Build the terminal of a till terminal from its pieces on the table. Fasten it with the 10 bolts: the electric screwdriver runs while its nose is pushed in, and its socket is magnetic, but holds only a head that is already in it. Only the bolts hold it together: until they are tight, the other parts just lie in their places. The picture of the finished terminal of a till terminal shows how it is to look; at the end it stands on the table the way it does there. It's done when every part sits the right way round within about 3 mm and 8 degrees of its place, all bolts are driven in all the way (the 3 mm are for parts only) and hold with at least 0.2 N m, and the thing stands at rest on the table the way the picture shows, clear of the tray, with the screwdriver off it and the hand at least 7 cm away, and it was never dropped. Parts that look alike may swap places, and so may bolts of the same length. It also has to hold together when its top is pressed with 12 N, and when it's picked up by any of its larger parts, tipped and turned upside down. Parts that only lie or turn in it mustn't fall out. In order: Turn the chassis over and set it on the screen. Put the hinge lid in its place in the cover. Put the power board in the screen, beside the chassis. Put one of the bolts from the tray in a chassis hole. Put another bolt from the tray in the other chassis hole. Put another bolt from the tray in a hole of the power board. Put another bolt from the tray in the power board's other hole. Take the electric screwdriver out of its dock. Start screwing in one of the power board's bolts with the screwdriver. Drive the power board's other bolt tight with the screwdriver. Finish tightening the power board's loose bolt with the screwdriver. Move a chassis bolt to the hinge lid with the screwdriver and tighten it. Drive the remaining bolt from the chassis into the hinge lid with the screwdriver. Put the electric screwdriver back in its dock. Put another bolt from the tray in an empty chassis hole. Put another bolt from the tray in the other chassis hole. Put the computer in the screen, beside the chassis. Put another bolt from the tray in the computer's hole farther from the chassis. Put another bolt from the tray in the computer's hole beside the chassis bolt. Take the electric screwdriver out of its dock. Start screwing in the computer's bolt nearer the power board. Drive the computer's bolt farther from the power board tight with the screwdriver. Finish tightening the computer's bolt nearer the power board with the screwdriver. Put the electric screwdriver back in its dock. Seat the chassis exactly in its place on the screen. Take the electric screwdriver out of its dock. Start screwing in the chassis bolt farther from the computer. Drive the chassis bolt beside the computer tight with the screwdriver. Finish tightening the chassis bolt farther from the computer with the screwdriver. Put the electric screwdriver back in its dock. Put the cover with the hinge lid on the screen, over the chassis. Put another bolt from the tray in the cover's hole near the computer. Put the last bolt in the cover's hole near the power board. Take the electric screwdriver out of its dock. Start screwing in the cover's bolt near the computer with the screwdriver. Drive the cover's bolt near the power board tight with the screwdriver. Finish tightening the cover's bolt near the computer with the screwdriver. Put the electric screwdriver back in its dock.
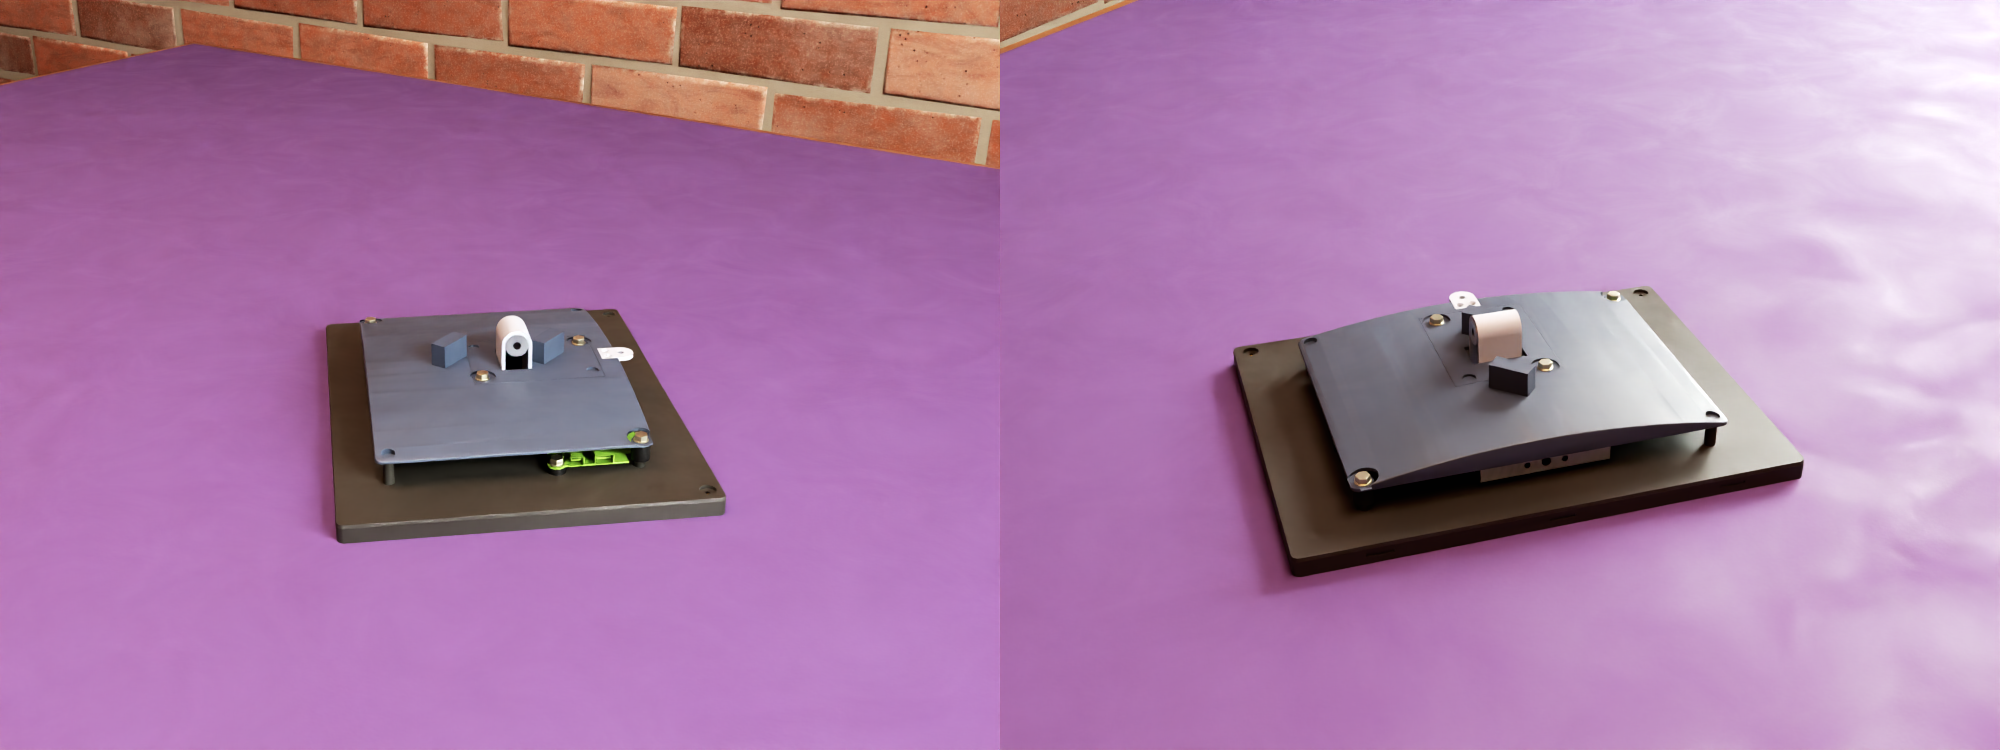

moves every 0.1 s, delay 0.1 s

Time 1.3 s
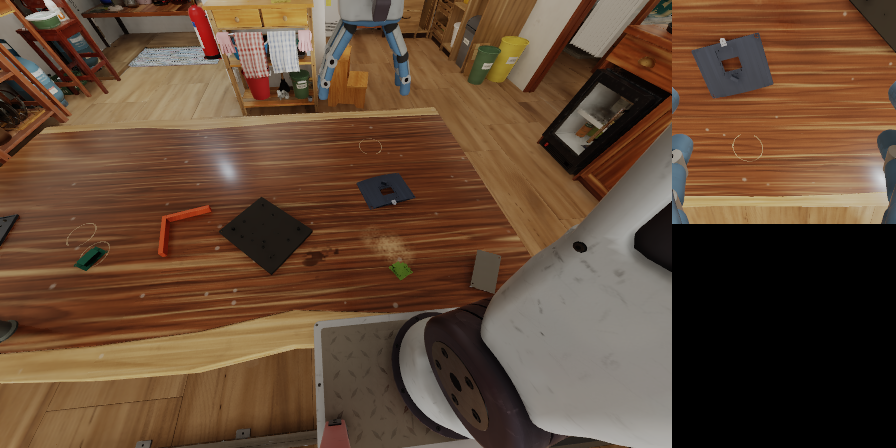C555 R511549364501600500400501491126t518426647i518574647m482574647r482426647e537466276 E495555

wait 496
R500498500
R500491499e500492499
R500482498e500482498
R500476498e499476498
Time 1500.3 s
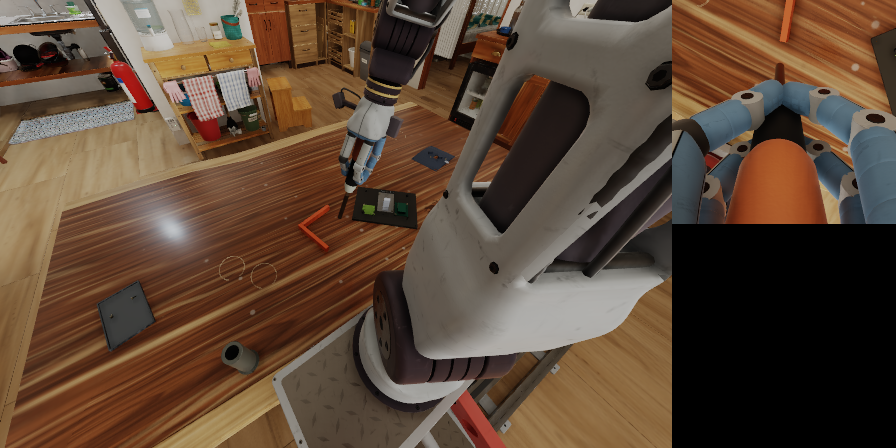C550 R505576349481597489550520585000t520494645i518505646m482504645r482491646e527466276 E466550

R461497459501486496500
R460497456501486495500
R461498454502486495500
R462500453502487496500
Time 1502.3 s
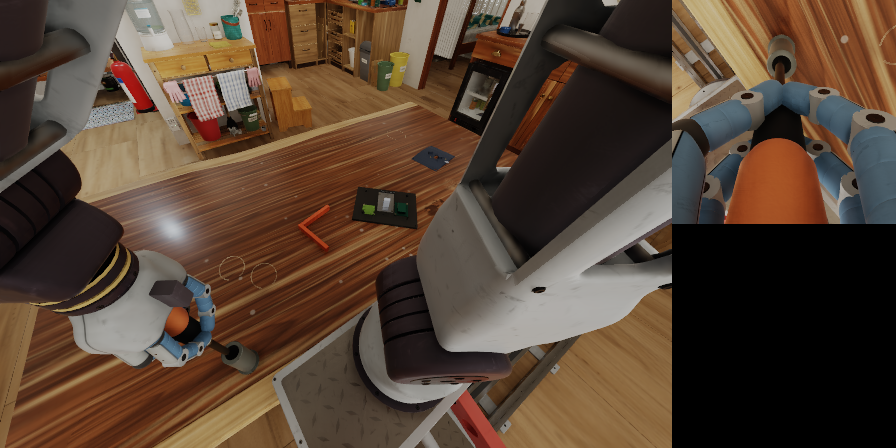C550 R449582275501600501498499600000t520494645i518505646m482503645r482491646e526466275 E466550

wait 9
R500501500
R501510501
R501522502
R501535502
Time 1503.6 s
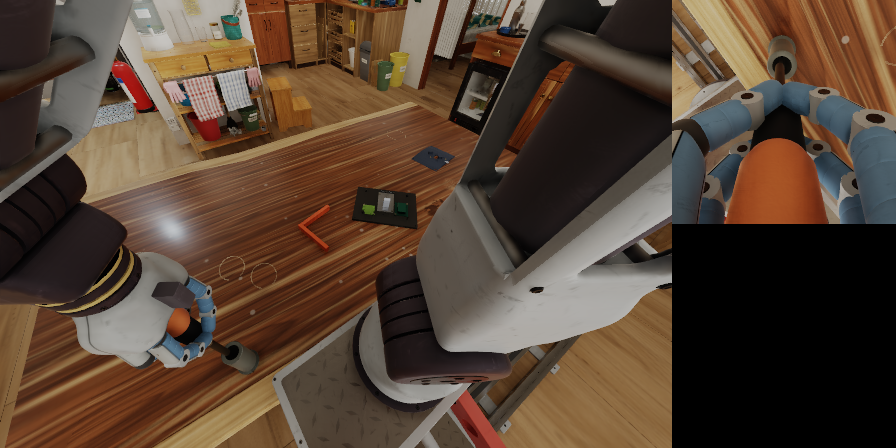C550 R449584275501600501498499600000t520494645i518505646m482503645r482491646e525466275 E466550

R500543501
R499545500
R499539500
R500527500
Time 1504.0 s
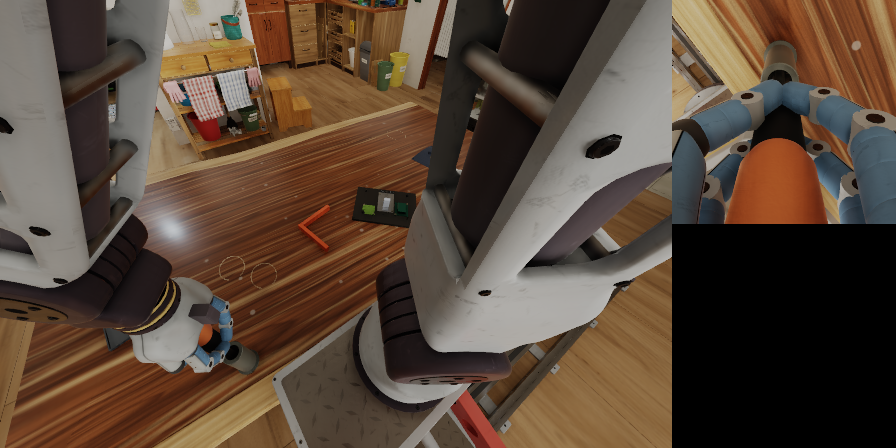C550 R449603275501600501498499600000t520494645i518505646m482503645r482491646e507468275 E466550

R501515500
R501506500
hold
hold
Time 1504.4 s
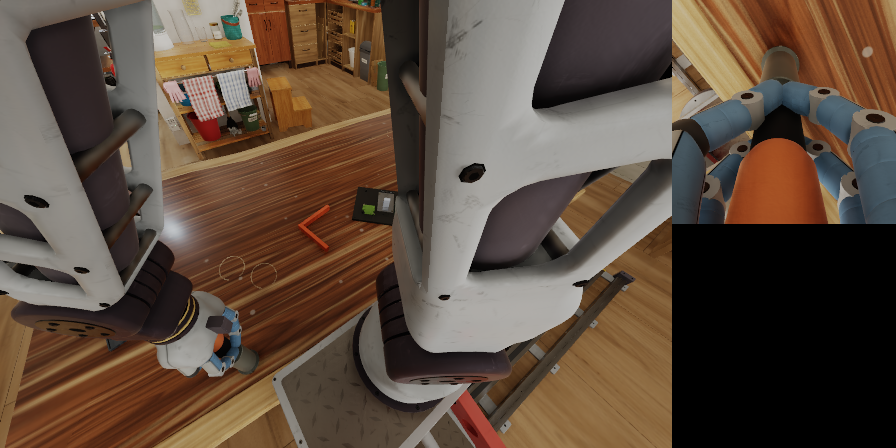C550 R449609275501600501498499600000t520494645i518505646m482503645r482491646e502469275 E466550

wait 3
R500501500
R500503500
R500505500
R500503500
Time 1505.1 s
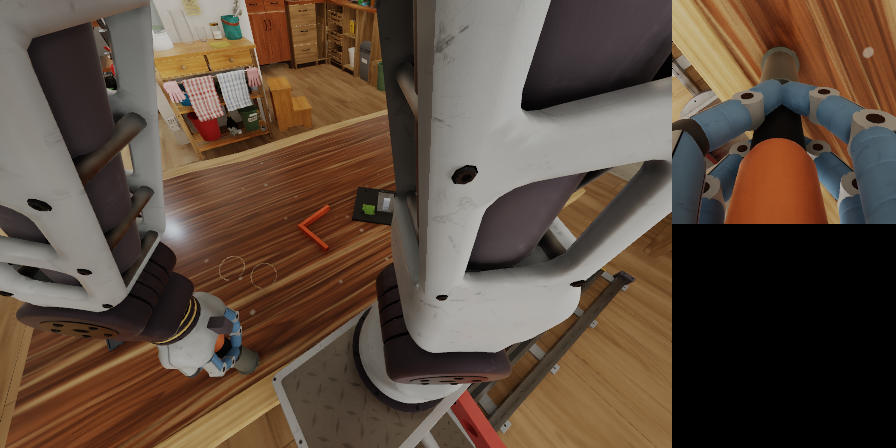C550 R449610275501600501498499600000t520494645i518505646m482503645r482491646e502469275 E466550

R499498500
R499497500
hold
hold
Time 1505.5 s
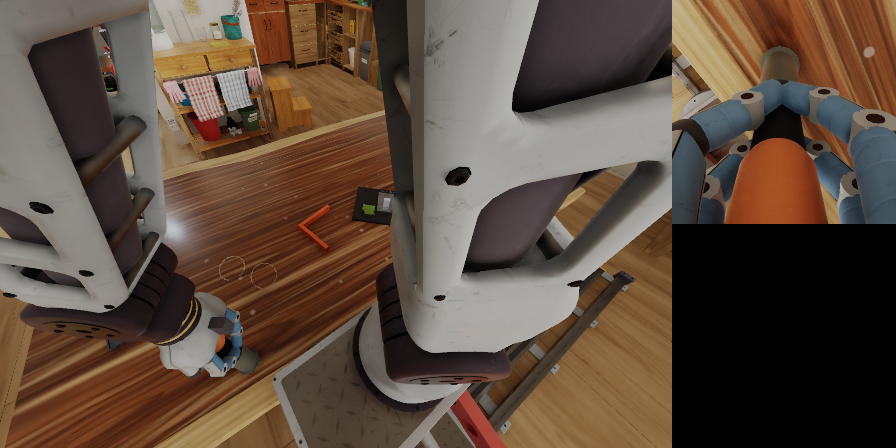C550 R449610275501600501498499600000t520494645i518505646m482503645r482491646e501469275 E466550

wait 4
R499500500t499506497i500488494m500490495r500511495
Rt499493500i500504499m500506500r500497499
Rt499479502i500521501m500523502r500483501
Rt499477502i500526501m500527502r500479501
Rt499476501i500526501m500527501r500477501
R501500500t499490500i500512500m500512500r500488500
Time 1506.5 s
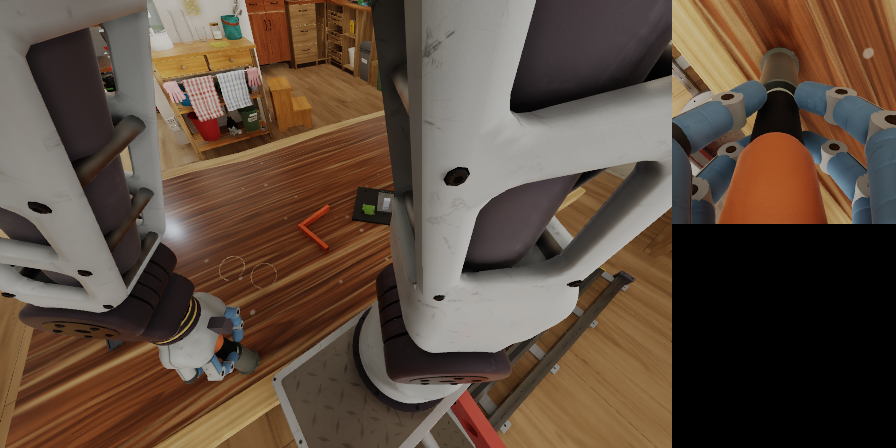C550 R449610275501600501498499600027t519477647i518520646m482520647r482479646e501469275 E466550

Rt499498500i500504500m500504500r500496500
Rt499500500i500501500m500501500r500499500
R500496500
R501490500t500499500
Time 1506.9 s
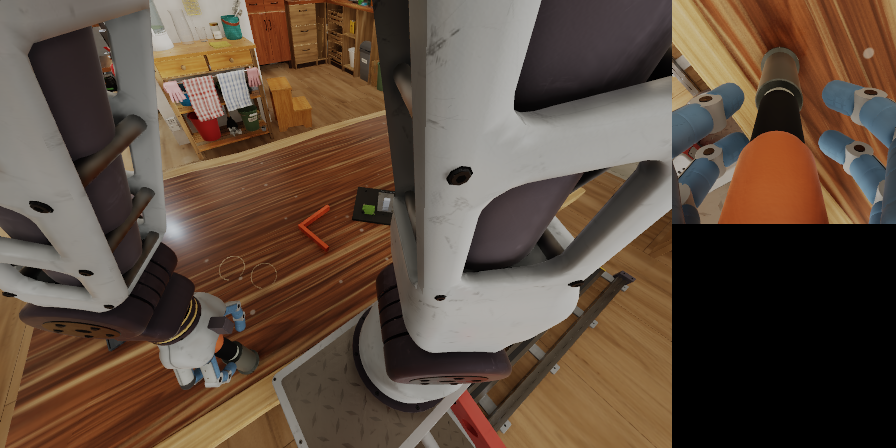C550 R449610275501600501498499600048t518468646i518532646m482532647r482467646e502469275 E466550

R501481500
R500473499
R500465499
R501460499
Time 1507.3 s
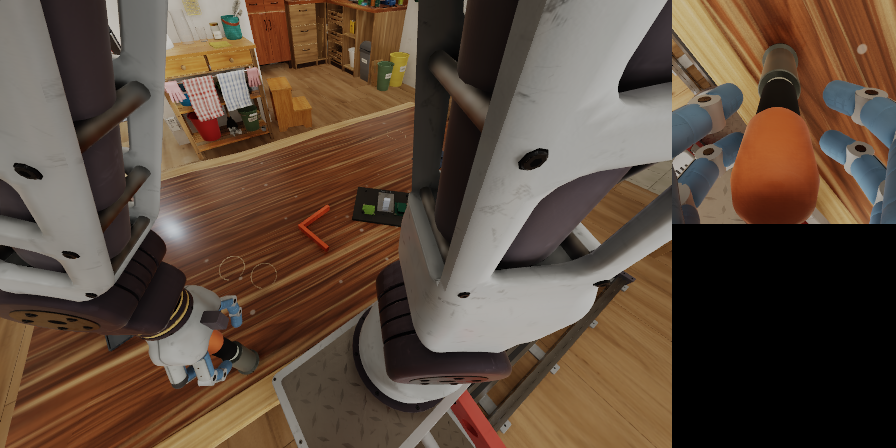C550 R449601275501600501498499600050t518467647i518532646m482533647r482467646e513467275 E466550

R501459500
R502462501
R502471502
R501480501
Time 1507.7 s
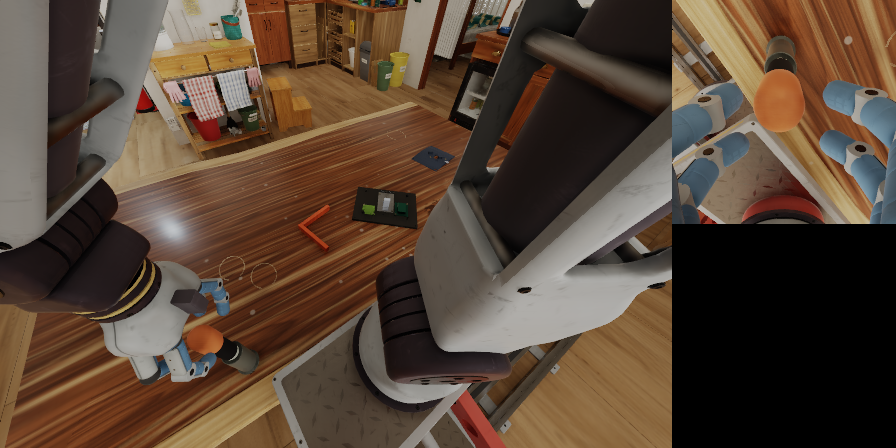C550 R450585275500600501498499600050t518467647i518532646m482533647r482467646e527466275 E466550

R500489500
hold
hold
hold
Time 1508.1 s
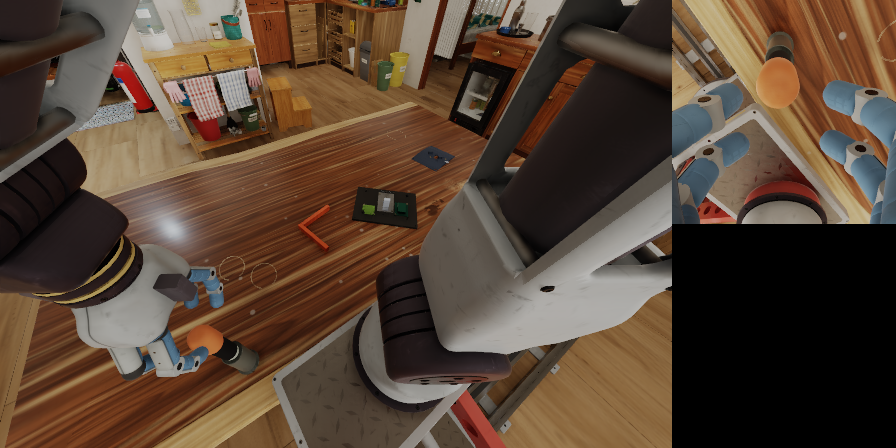C550 R450580275501600501498499600050t518467647i518532646m482533647r482467646e529466275 E466550

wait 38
Rt500499500i500501500m500501500r500499500
Rt500492502i500509502m500508502r500492502
Rt500482503i500523503m500522503r500478503
Rt500470502i500532502m500533501r500466501
Rt500468498i500532498m500533498r500467498
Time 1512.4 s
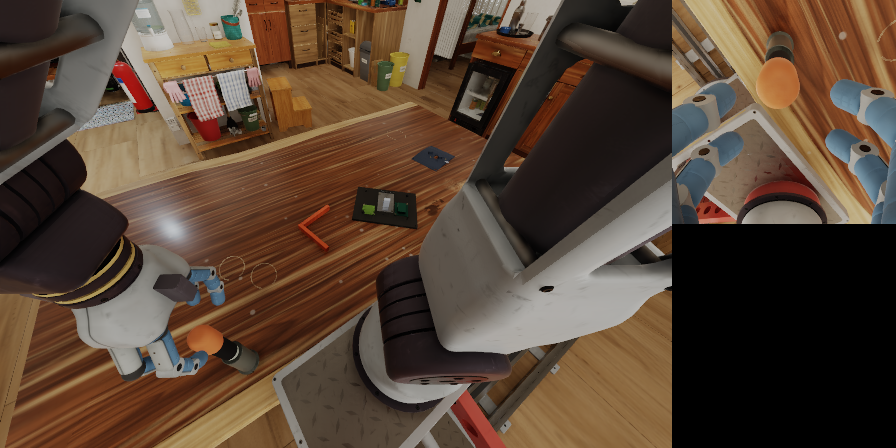C550 R450581275501600501498499600067t518459649i518542649m482541649r482459649e528466275 E466550

hold
Rt500489497
Rt500496499
hold
